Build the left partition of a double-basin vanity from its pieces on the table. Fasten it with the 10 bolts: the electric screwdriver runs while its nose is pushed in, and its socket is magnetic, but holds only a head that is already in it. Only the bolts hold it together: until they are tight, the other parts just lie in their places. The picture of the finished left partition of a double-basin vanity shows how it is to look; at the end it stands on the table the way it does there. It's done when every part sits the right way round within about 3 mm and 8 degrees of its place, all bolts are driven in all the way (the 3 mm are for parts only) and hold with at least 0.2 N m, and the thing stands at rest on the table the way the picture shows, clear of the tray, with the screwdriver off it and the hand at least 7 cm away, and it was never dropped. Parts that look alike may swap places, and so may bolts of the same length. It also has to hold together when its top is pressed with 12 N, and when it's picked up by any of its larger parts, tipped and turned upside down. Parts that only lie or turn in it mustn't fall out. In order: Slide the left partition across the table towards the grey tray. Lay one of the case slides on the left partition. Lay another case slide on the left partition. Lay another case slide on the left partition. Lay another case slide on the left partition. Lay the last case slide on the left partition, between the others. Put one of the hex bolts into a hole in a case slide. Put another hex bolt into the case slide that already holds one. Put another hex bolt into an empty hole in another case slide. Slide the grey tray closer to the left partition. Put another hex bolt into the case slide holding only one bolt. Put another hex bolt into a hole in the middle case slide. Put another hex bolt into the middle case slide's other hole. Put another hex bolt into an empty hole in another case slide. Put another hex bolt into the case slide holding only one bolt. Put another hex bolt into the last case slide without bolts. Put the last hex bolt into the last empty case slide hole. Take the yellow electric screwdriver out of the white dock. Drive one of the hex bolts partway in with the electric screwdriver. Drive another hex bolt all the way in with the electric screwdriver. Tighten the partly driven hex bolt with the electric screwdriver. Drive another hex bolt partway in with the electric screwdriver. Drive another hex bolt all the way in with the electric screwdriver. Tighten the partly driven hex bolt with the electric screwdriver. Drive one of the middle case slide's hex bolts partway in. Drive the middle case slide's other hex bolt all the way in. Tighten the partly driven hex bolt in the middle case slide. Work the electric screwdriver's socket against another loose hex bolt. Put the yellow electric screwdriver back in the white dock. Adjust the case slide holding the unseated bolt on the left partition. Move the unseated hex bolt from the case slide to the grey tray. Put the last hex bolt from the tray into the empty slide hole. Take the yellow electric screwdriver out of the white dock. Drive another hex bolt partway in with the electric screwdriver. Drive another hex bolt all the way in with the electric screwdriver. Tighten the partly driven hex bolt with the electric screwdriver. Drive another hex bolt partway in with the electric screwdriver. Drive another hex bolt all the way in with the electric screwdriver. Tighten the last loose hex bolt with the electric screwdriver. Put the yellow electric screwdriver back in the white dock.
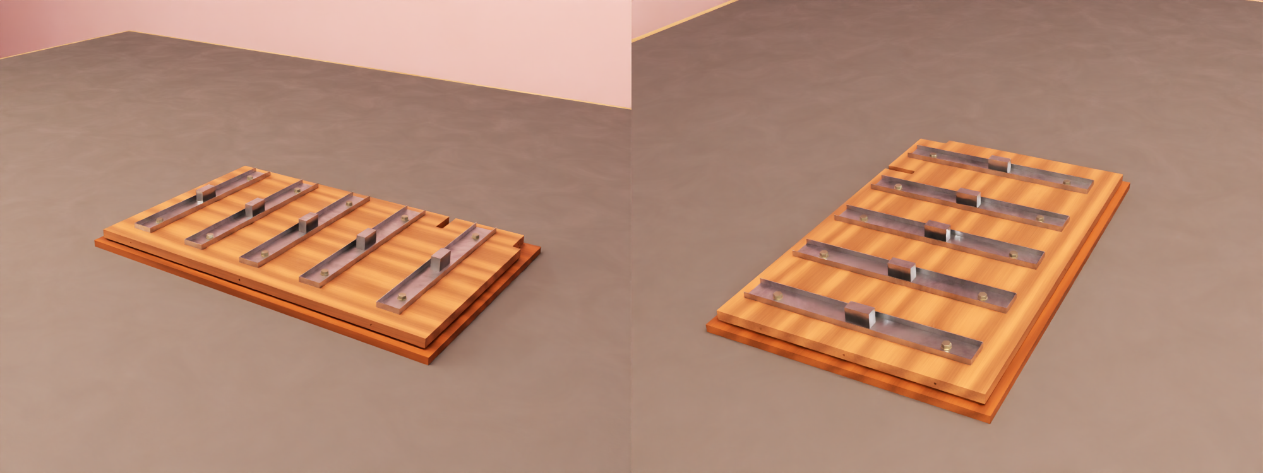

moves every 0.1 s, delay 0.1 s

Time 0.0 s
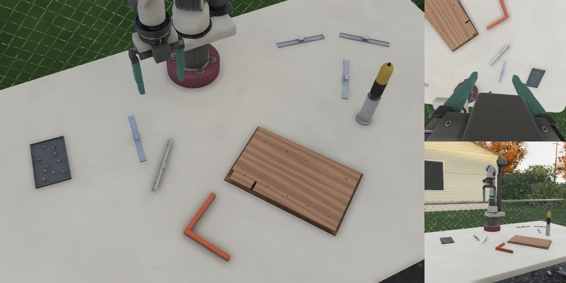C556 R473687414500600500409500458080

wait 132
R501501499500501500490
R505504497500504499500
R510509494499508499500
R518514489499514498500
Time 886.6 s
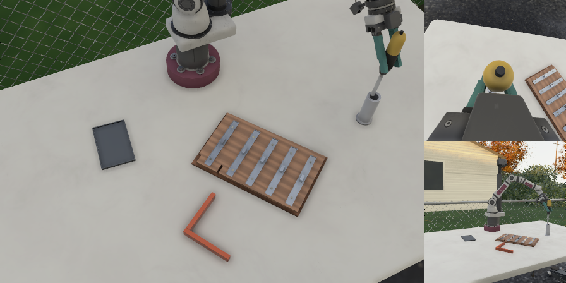C556 R614709448530579446412500452033

R476498488
R482500492
R491500496
R497499499
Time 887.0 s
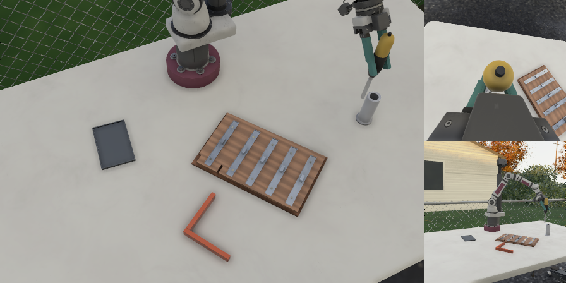C556 R605707443530578446412500452033

hold
hold
hold
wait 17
R498500499
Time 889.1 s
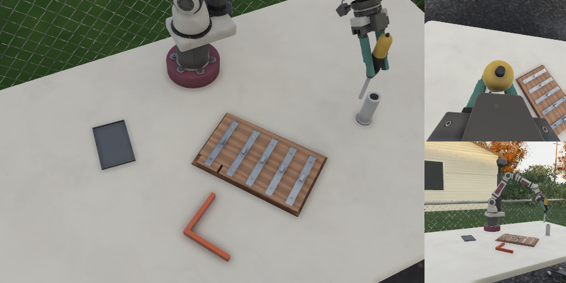C556 R604707443530579446412500452033

R494500495500502500500
R488502491500505500500
R478505485500509501500
R469507479500511501500
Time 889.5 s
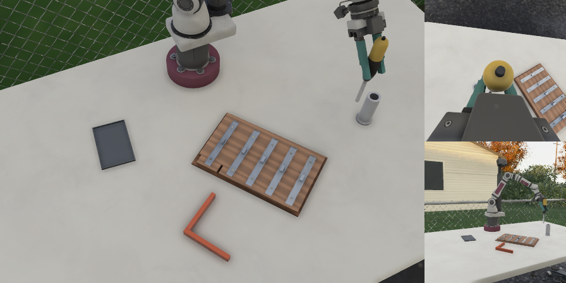C556 R599709438525579444409500458033

R462507476500513500500
R457508475500515501500
R455509475500516501500
R454510475500516501500
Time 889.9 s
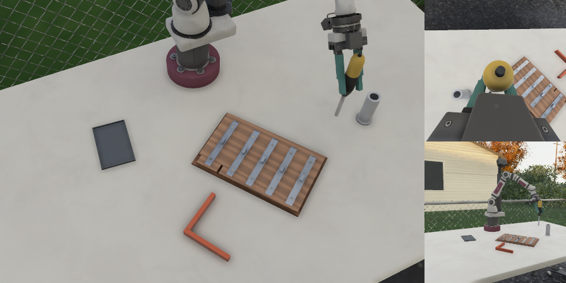C556 R584712429515579441403500475033

R453512475499515501500
R452512476499515501500
R452511478500516500500
R452511480500516500500
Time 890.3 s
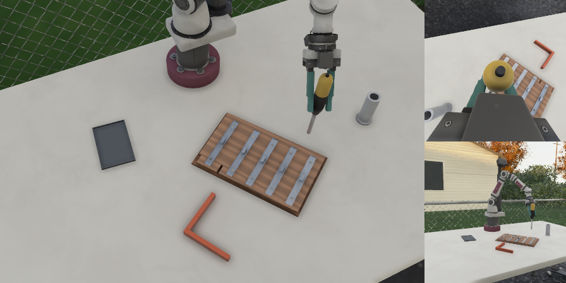C556 R564717418502579439400500497033

R452512482500515501500
R451512483500515501500
R450512484499515501500
R450511485499515500500
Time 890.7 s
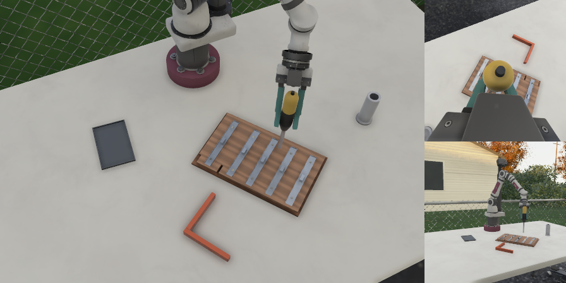C556 R540723409487579440402500521033

R451511486500515500500
R453510487500515500500
R457508489500514501500
R463506491500512501500
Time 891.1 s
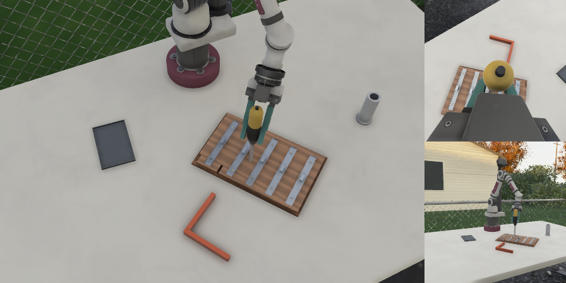C556 R520728403475579444409500541033

R473504494499508500500
R483502496499505500500
R493501499
R498500500
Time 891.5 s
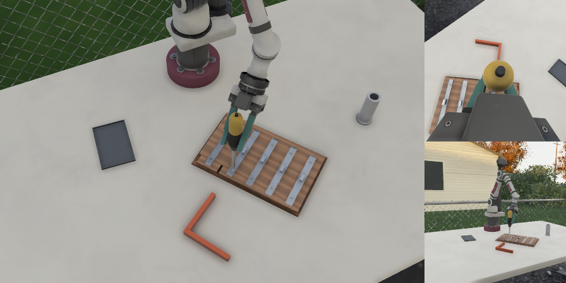C556 R512730401471579446413501549033

hold
hold
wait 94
R502501499
R503504498
